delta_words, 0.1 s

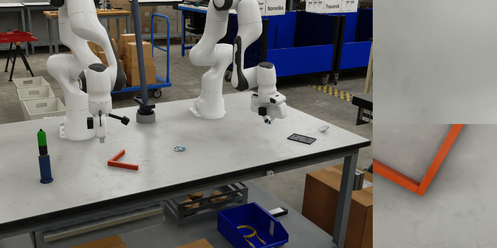R -323 618 1553, 0 100 0, 18 0 -98, 25. L 407 688 1967, 12 99 3, 64 -6 -77, 17. Camera 749, 0 34 94, 100 -1 0

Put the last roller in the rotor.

R right 0 tipaway 0 L left 43 up 1 near 35 tipaway 1 cw 3 tipright 1 close 17
